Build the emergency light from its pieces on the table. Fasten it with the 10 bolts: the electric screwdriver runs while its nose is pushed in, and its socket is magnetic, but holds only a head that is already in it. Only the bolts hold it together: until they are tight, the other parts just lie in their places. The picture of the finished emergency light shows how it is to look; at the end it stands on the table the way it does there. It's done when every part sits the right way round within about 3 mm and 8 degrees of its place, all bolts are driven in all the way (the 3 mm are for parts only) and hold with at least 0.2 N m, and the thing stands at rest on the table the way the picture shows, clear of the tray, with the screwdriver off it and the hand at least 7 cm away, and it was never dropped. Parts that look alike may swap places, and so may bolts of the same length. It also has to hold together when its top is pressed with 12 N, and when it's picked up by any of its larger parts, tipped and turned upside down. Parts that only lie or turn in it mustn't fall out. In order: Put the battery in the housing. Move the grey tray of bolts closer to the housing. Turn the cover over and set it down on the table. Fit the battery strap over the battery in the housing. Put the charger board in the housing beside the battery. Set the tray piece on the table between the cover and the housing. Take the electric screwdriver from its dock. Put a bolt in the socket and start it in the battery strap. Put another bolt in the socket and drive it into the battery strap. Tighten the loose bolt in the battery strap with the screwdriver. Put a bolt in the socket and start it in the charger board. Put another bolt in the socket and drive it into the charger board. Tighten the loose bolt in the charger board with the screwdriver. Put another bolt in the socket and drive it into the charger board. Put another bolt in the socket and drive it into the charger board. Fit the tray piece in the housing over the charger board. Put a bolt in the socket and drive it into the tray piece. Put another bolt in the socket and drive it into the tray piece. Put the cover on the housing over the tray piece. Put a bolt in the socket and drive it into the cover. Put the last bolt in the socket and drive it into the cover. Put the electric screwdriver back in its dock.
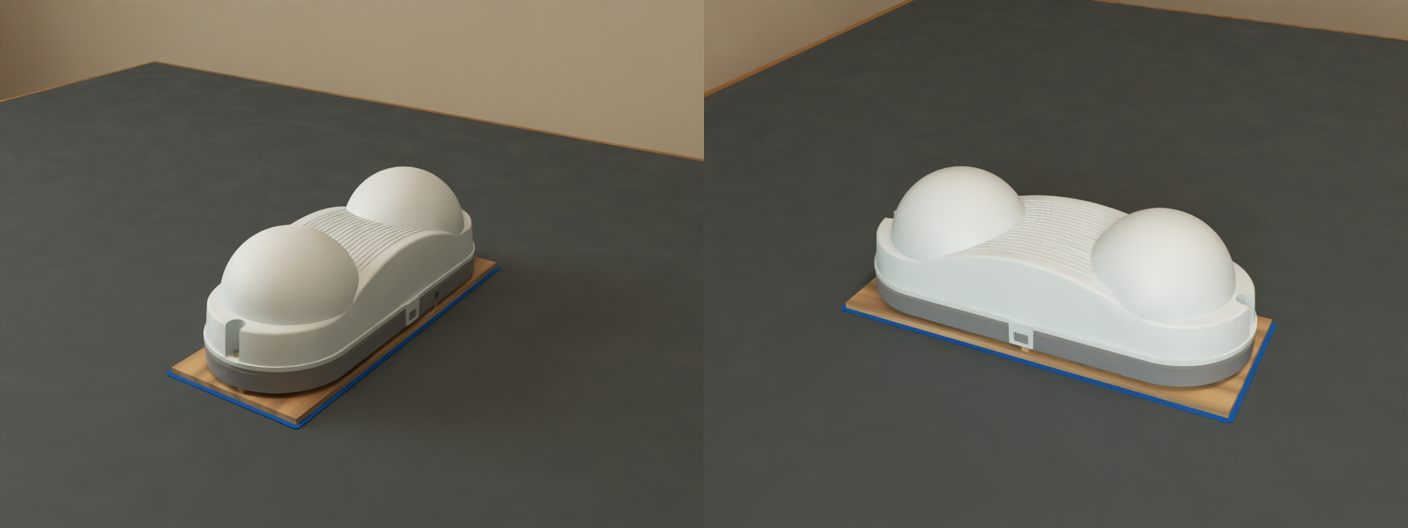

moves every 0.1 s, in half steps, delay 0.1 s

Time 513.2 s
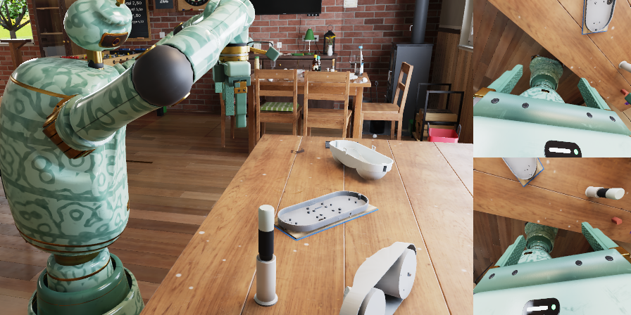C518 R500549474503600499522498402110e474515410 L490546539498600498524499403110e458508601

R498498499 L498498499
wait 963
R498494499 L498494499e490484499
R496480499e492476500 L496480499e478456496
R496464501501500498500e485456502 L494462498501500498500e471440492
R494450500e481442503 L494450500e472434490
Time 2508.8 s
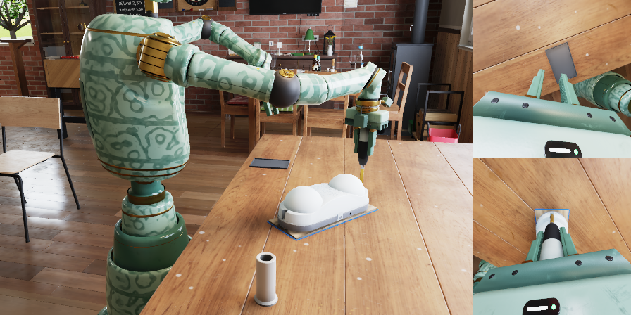C518 R593591538504600501572498431030e529536504 L534584644521595476429498429031e465502692

R499500498
hold
R498502499
hold
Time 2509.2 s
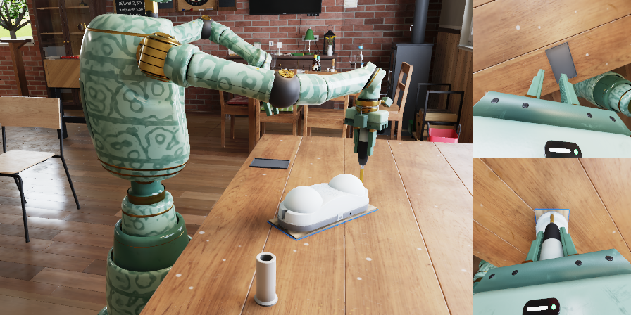C518 R593591538504600501572498431030e529536503 L534584644521595476429498429031e465502692

hold
R500504500
hold
hold
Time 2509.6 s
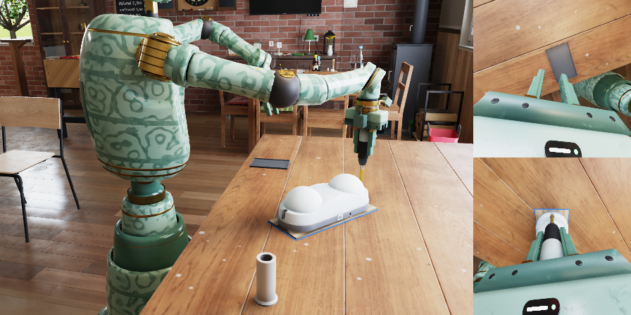C518 R593591538504600501572498431030e529536504 L534584644521595476429498429031e465502692

R498502499
hold
hold
hold
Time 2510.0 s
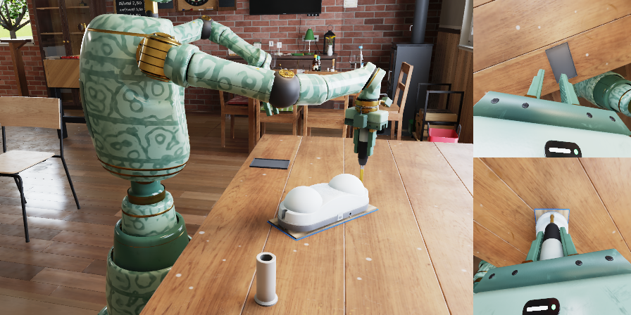C518 R593591538504600501572498431030e529536503 L534584644521595476429498429031e465502692

hold
hold
hold
hold
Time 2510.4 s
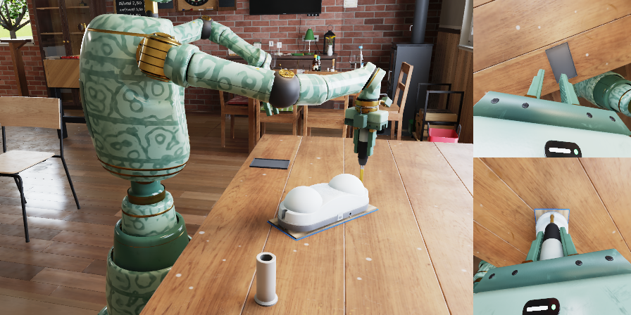C518 R593591538504600501572498431030e529536503 L534584644521595476429498429031e465502692

hold
hold
hold
hold
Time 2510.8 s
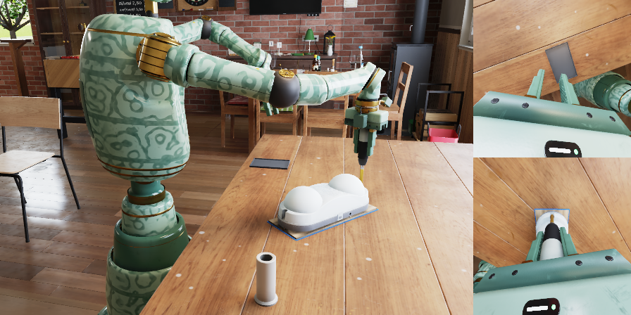C518 R593591538504600501572498431030e529536503 L534584644521595476429498429031e465502692

hold
hold
hold
hold
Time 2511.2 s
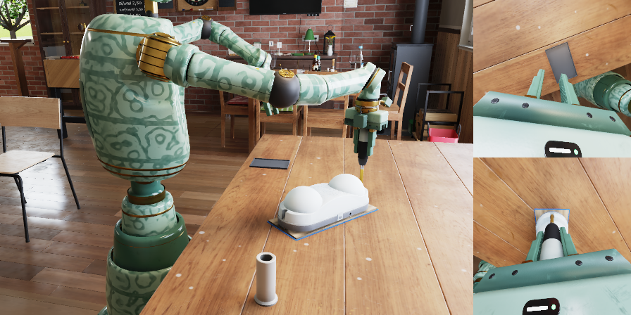C518 R593591538504600501572498431030e529536503 L534584644521595476429498429031e465502692

R500498500
R500496500
R498496499
hold
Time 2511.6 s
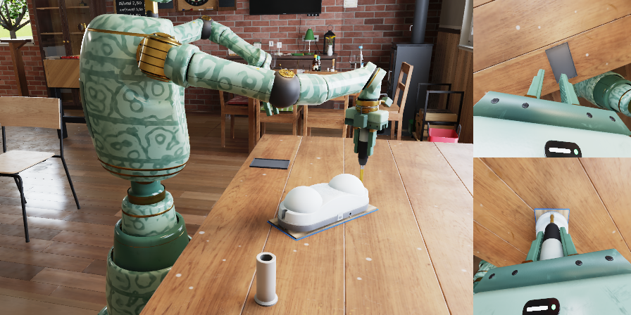C518 R593591538504600501572498431030e529536504 L534584644521595476429498429031e465502692

hold
R500498500
hold
hold
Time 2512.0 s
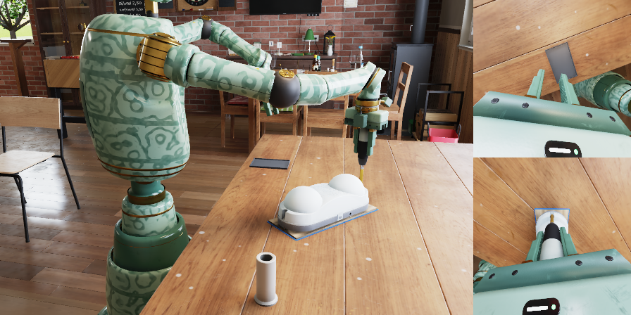C518 R593591538504600501572498431030e529536503 L534584644521595476429498429031e465502692

hold
hold
R498498501
hold
